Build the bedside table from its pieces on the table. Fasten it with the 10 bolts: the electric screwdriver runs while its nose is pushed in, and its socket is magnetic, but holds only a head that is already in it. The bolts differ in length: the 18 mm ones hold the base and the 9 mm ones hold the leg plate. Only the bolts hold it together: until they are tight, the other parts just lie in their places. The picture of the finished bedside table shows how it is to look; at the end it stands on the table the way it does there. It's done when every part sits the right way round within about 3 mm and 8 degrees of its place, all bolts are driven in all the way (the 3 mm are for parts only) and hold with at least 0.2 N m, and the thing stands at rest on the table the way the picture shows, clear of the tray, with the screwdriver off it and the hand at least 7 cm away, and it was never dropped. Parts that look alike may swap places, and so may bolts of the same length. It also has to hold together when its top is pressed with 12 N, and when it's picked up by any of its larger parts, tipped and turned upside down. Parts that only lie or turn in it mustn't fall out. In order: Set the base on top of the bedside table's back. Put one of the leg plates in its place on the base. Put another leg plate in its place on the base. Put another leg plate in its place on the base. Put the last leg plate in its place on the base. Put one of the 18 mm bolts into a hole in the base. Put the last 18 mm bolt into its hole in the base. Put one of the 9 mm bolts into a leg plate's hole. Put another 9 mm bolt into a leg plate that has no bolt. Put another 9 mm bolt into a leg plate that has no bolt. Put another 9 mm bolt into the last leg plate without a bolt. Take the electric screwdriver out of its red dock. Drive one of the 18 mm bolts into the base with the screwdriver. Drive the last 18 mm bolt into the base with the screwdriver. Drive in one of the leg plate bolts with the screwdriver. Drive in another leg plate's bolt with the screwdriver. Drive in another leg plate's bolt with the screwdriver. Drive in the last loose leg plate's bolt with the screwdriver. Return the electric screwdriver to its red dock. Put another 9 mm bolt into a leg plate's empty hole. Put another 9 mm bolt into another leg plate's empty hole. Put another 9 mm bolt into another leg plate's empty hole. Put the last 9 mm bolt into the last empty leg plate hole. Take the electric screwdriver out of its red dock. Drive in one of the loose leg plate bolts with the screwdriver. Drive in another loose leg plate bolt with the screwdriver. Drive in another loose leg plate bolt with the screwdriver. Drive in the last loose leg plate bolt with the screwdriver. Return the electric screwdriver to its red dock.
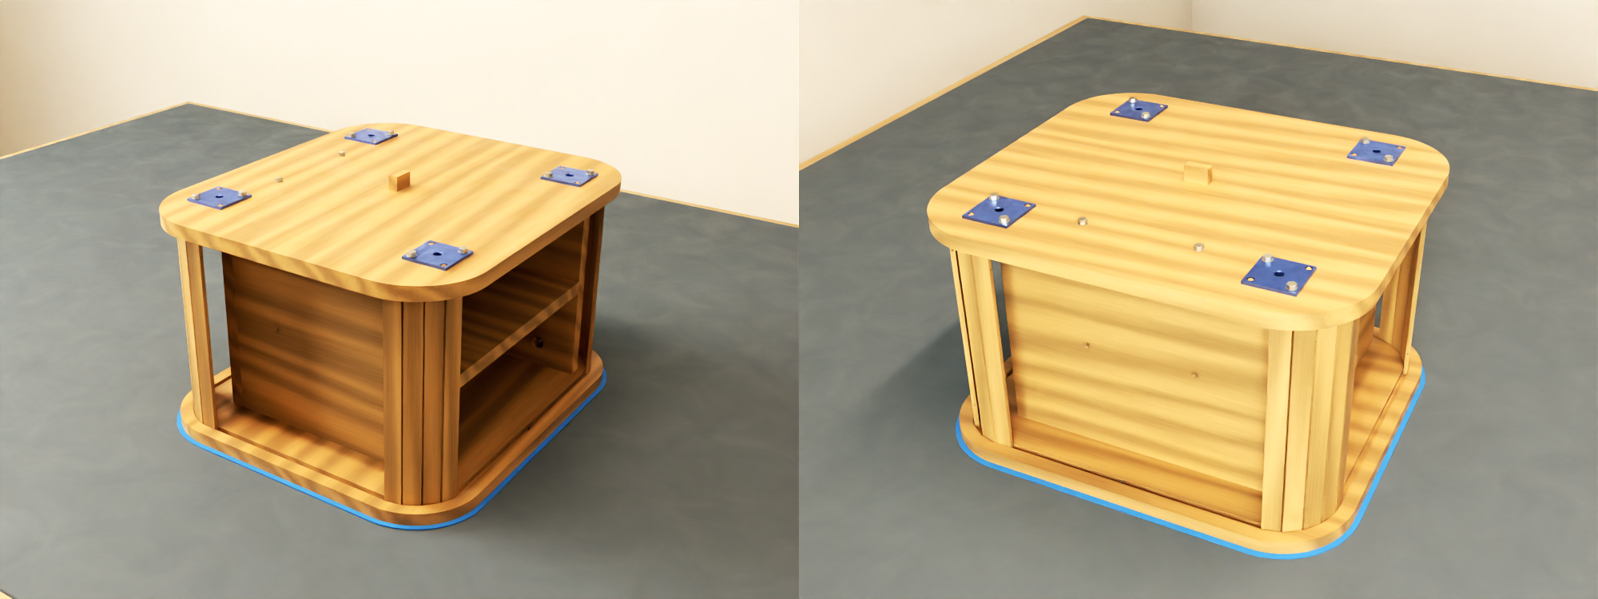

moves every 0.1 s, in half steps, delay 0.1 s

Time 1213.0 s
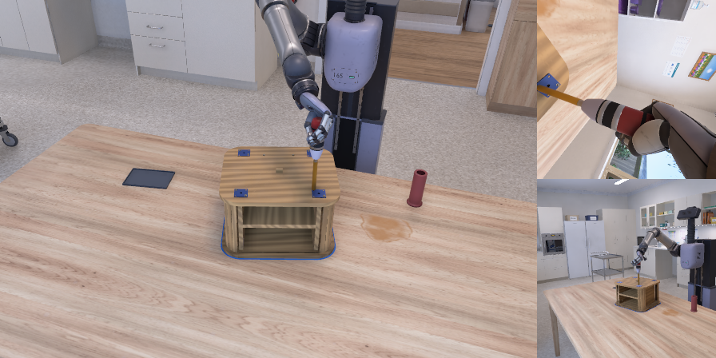C534 R525644498466563430588495453000t511541600i517540602m502539602r490540602e502589605

hold
hold
R500510500
hold
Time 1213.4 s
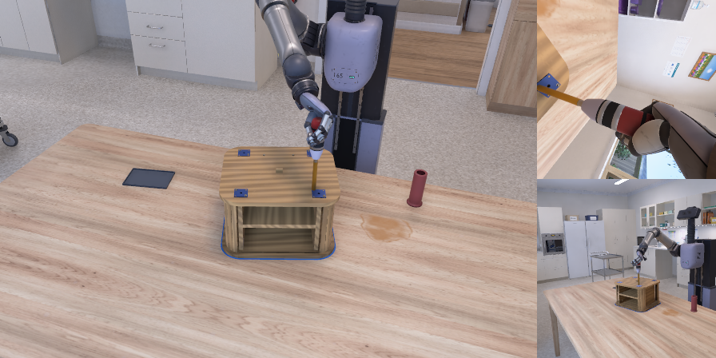C534 R525644497466563430588495453000t511541600i517540602m502539602r490540602e502589605

hold
hold
hold
hold
